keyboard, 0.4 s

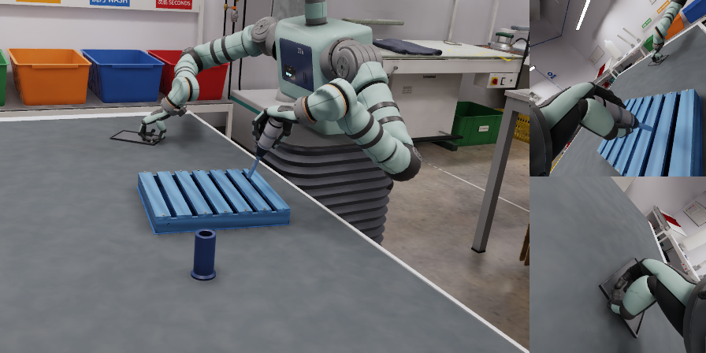R -309 565 1761, 0 100 0, -100 0 -3, 0, tips 15 31 89, 15 49 92, 5 37 63. L 38 383 1292, -31 92 24, 86 38 -34, 26, tips 12 -18 104, 20 -55 105, 4 -57 106. Base. Camera 567, 3 35 94, 100 -9 0

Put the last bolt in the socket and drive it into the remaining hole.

R> a6 f1 thumb 0 -1 1 L> x15
